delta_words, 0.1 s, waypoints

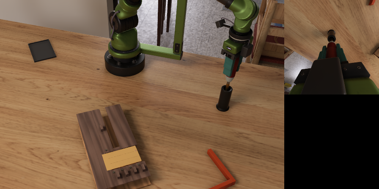R 302 680 864, -1 100 0, -74 0 -68, 31. Camera 856, 0 68 74, 100 -1 0

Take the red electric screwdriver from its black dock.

R left 3 up 61 near 4 tipaway 0 close 31
